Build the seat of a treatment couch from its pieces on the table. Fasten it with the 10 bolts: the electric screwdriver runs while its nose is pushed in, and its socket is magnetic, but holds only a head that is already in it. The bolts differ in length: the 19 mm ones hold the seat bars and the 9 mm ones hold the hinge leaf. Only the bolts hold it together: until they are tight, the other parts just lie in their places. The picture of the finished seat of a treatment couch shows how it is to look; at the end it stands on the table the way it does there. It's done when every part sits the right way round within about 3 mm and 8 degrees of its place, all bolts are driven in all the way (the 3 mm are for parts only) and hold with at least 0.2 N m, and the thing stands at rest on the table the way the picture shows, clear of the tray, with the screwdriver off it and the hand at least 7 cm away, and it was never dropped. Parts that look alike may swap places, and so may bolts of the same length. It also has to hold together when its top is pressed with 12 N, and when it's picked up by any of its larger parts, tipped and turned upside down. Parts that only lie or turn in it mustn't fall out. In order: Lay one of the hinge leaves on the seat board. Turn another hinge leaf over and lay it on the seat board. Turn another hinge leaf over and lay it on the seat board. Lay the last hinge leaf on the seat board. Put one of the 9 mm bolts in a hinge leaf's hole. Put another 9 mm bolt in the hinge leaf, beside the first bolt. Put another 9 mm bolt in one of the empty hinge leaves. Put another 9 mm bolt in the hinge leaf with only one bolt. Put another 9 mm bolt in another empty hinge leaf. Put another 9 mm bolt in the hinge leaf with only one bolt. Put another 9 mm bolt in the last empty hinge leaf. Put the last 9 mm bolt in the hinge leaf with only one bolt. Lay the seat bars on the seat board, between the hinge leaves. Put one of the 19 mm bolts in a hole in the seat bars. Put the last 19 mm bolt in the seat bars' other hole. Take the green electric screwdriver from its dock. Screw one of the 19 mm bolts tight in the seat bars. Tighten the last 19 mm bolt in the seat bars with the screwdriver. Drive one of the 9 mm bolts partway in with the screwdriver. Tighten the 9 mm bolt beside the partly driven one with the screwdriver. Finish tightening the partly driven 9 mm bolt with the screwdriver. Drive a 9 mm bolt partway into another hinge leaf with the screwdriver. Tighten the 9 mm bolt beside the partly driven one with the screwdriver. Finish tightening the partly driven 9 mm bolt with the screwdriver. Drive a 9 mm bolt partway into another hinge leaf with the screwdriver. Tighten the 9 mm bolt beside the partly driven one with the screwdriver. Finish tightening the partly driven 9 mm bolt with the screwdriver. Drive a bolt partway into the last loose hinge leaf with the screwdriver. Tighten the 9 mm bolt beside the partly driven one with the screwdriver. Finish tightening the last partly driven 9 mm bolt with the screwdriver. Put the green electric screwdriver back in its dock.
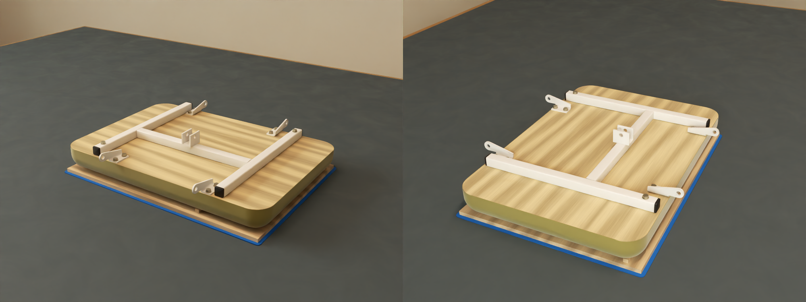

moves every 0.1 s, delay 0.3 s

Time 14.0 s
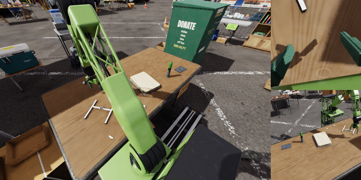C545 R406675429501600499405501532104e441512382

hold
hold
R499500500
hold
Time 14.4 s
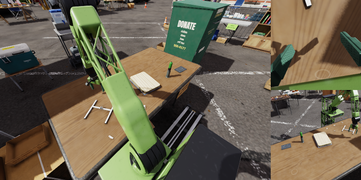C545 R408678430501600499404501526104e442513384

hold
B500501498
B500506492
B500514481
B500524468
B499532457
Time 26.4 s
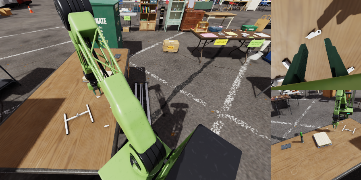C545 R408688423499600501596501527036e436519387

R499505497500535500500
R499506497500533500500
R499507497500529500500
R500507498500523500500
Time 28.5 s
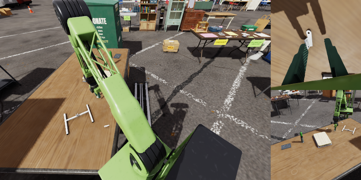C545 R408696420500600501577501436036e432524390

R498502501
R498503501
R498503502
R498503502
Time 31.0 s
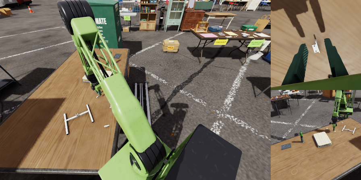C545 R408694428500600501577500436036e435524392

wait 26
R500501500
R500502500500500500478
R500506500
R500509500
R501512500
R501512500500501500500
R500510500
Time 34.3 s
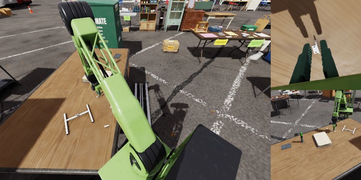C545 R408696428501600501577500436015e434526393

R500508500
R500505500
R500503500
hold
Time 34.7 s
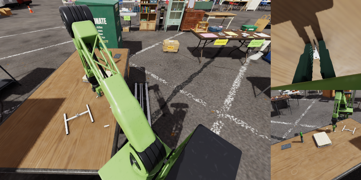C545 R408700428501600501576500435014e432529395

R500500500500500500486
hold
hold
hold
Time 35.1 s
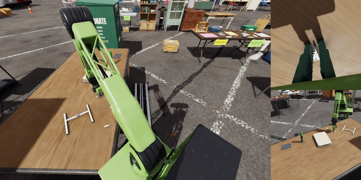C545 R408701427501600501576500435011e432530395

hold
hold
hold
hold
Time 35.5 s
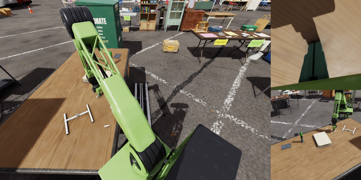C545 R408701428501600501576500435000e432530395

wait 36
R500499500
R500497500
R500495500
R500491500500499500500
R500487500500498500500
R499483502500495500500
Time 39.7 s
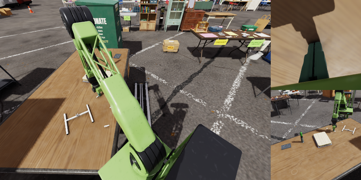C545 R408700428501600501576500435000e433529395

R498483506500489500500
R497485511500482500500
R497488514500475500500
R495489516500470500500
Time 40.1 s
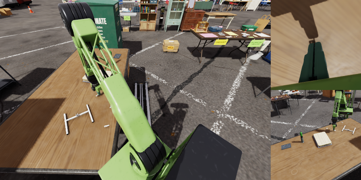C545 R408694428500600501580500440000e435524392

R495490518500467500500
R494492520500465500500
R495493520500465500500
R495492519500465500500
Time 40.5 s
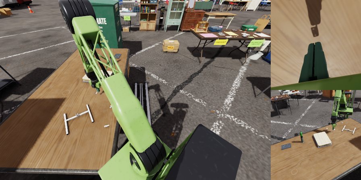C545 R406689435500600501597500475000e437523392

R494491519500465500500
R494492518500465500500
R495493518500465500500
R495492519500465500500
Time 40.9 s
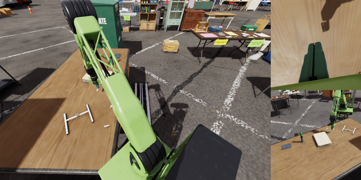C545 R404686443500600501596500527000e438524394

R494492519500465500500
R494492519500465500500
R495492519500464500500
R495492519500464500500
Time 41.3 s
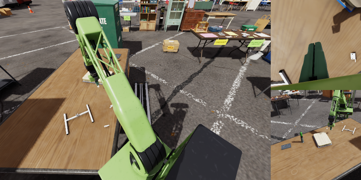C545 R402682452500600500570500571000e439525396

R495491519500465500500
R495491519500465501500
R494491519500465501500
R494492519501465500500
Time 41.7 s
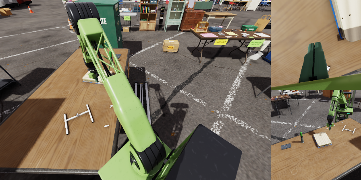C545 R399679460500600499524501597000e440527398

R494493519501464500500
R495492519500464500500
R495492519500465500500
R494492518500465500500
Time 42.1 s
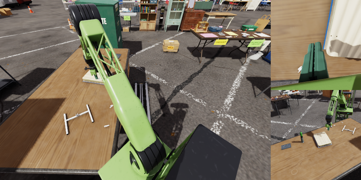C545 R396675468500600499472501596000e440529400

R495492518500465500500
R495492519500466500500
R495493518501467500500
R496494515501472500500
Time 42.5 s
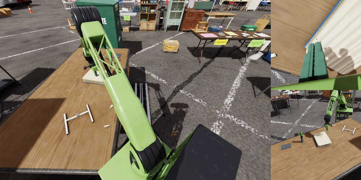C545 R394671476501600499427501569000e440532403

R497495511500479501500
R498497507500487501500
R499499504500493500500
hold
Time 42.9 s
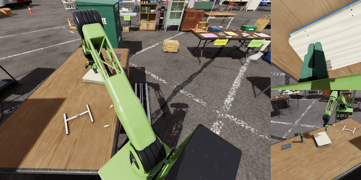C545 R392668483501600499405501531000e440534405

hold
R500499500500500500500
hold
hold
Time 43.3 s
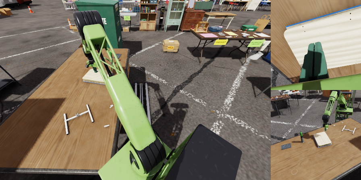C545 R391668484501600499402501521000e440535406

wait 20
R500501500
R500502499
R500504498
R500510495
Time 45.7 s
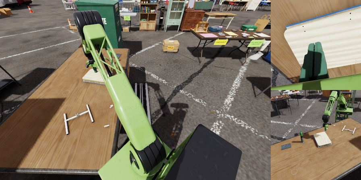C545 R391668484501600499402501521000e440535406

R501518491
R501526486
R501530484500499500500
R501529485
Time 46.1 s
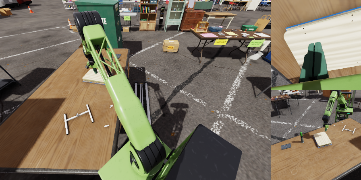C545 R391671483501600499402501521000e440535406

R501523488
R500513493
R500506496
hold
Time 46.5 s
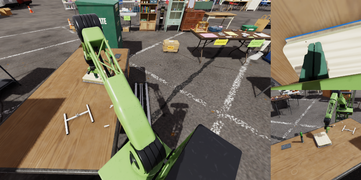C545 R392683476501600499402501520000e437538407

hold
hold
hold
hold
hold
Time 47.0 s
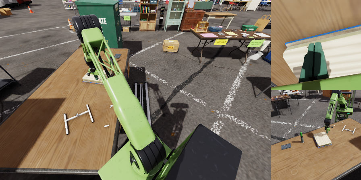C545 R392685475501600499402501520000e436540407

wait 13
R500501500
hold
R502502499
R505505498
R508508496500501500500
R509509496
R508509497
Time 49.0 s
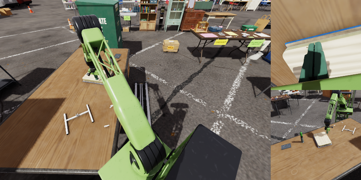C545 R392686475501600499402501520000e437540407

R504508499
R502507500
R501504500
hold
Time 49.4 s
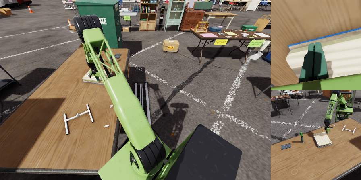C545 R395689473501600499402501521000e437540408

hold
R500500500501500500500
hold
hold
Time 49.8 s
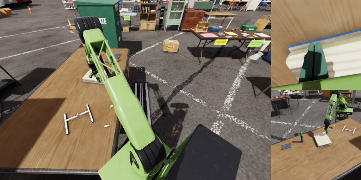C545 R396691473501600499402501521000e437541409

hold
hold
hold
R500501500
R500502499
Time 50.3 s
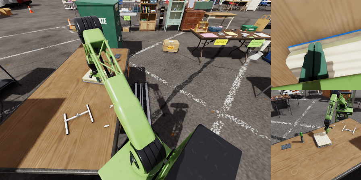C545 R396691473501600500402501521000e437541409

R500502499
R500502500
hold
hold
hold
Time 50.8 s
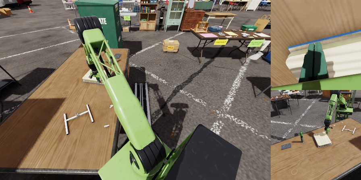C545 R396692473501600500402501521000e437541409

hold
hold
R500502500499500500514
R500502500499500500503
R500501500500500500500
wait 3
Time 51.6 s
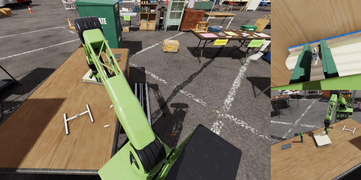C545 R396692473501600499402501521009e437542409

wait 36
R500499500
R500496500
R501493500
R502488499500502500500
R505484497500505500500
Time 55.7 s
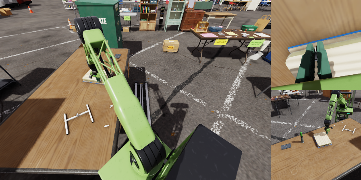C545 R396692473501600500402501521008e437541409

R511479492500510500500
R518478488500517500540
R526481483500524500540
R532486478500530500540
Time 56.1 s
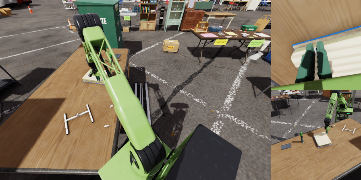C545 R398685472501600500404501529008e440536406

R535490475499534500540
R537494474499536500540
R538497474500536500540
R538498474500536500539
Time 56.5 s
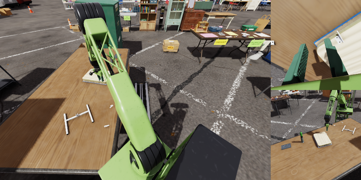C545 R411679463500600500425501566050e448525401

R538499474499536500500
R537499476499536500500
R535499476499535500500
R533499477499532500500
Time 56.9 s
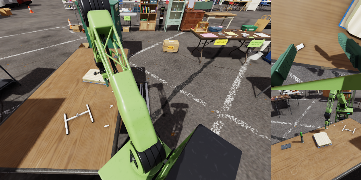C545 R428678452499600500470500595104e457516397

R528500481500526499500
R521500486500519499500
R512500491499512500500
R506500496499506500500
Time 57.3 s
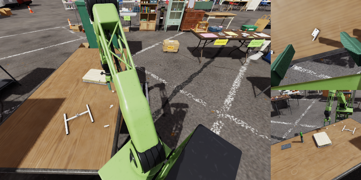C545 R441677444499600500512501599104e463512395

hold
hold
hold
R500500500
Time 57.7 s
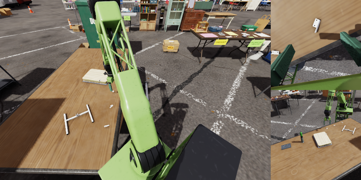C545 R446677440499600499528501596104e466510394

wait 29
B498502497
B491510484
B480521466
B470528453
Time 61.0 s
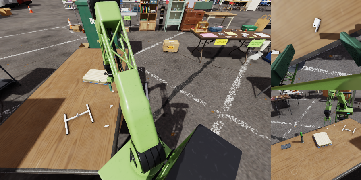C545 R446677440499600499527501596104e466510394

B468528452
B475522462
B487511480
hold
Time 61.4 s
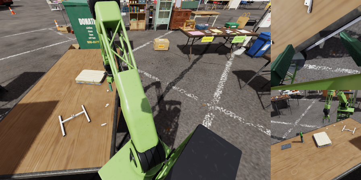C545 R446677440499600499527501596104e463510396

hold
hold
hold
hold
